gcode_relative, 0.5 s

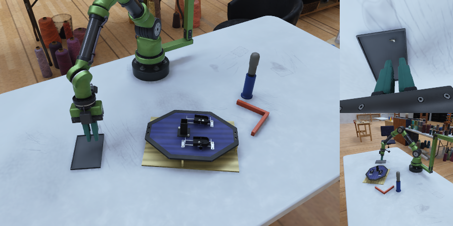R 313 -374 52, 18 -7 -98, 37 93 0, 14. Camera 1015 -469 768, -64 36 -68, 49 87 -1

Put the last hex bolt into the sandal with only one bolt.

G91 G1 X-10.1 Y11.0 Z-5.3 A-0.7 B-3.0 C30.9 S13.6
